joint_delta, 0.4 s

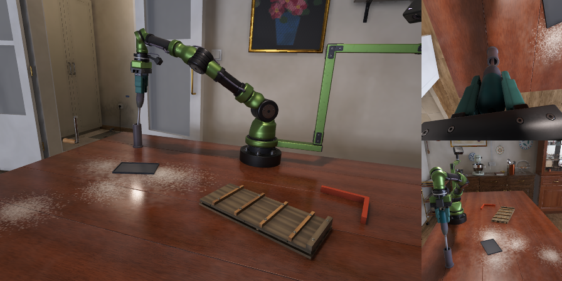R joints 59 54 -76 49 13 124 -66, 38 -538 265, 1 -7 -100, 100 8 0, 34. Camera 1030 119 371, -91 -30 -27, -32 95 3

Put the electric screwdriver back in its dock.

R493502499514510483506491
